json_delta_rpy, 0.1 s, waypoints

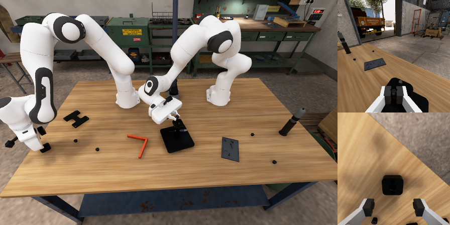R 458 -778 64, 0 -1 -100, -79 -62 0, 65. L 403 -22 172, 70 70 -15, 71 -71 -3, 8. Camera 991 -105 770, -72 5 -69, 6 100 1

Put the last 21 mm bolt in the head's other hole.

{"right": {"position": {"x": -0.1, "y": -0.4, "z": 0.1}}, "left": {"position": {"x": -0.2, "y": -0.5, "z": -2.8}, "rotation": {"roll": 0.1, "pitch": 0.2, "yaw": 0.4}, "grip": 0.07}}
